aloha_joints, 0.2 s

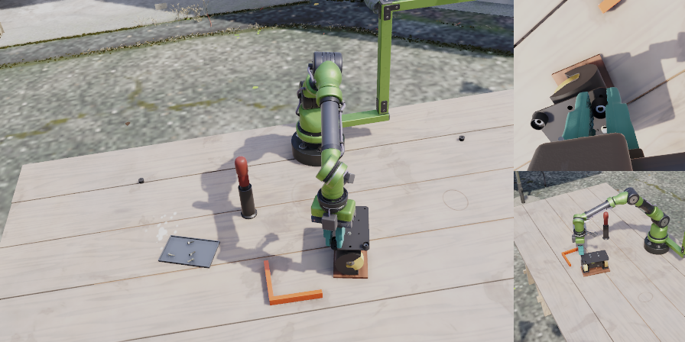R joints 0 41 -11 71 -15 82 -8, 516 -55 129, 0 1 -100, -44 -90 -1, 16. Camera 1516 -245 1210, -77 2 -64, 11 99 -11
[-0.007, 0.708, -0.193, 1.246, -0.268, 1.423, -0.145, 0.17]

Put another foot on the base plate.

[-0.007, 0.714, -0.191, 1.260, -0.260, 1.396, -0.137, 0.00]
